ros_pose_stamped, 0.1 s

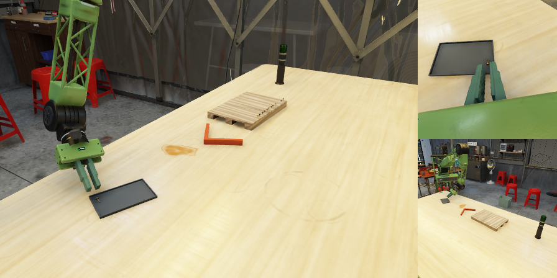R 584 -53 23, 10 -83 -55, -96 -21 16, 12. Base. Camera 527 -768 506, 42 78 -45, 88 -47 0
pose: {position: {x: 0.5837, y: -0.0531, z: 0.0233}, orientation: {x: 0.709, y: -0.522, z: 0.323, w: 0.347}}
gripper: {position: 0.0120}
base: {forward: 0.0000, left: 0.0000, turn_left: 0.000}

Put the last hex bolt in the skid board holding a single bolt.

pose: {position: {x: 0.5849, y: -0.0582, z: 0.0233}, orientation: {x: 0.709, y: -0.522, z: 0.323, w: 0.347}}
base: {forward: -0.0001, left: -0.0001, turn_left: 0.000}
